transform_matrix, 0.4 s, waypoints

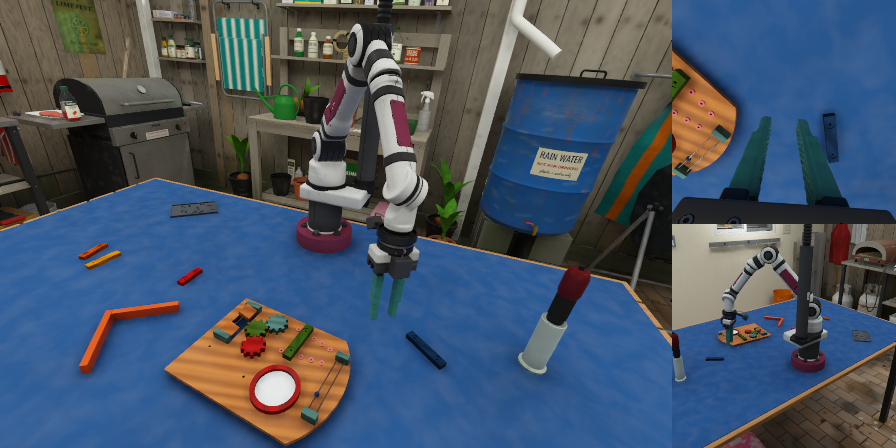R 321 249 72, 8 1 -100, -59 81 -4, 28. Camera 786 292 485, -85 -28 -46, -34 94 7
matrix: -0.806 -0.586 0.084 0.321 -0.587 0.810 0.010 0.249 -0.074 -0.041 -0.996 0.072; gripper: 0.028

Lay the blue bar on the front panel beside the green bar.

matrix: -0.621 -0.784 0.004 0.288 -0.784 0.621 -0.004 0.299 0.001 -0.005 -1.000 0.047
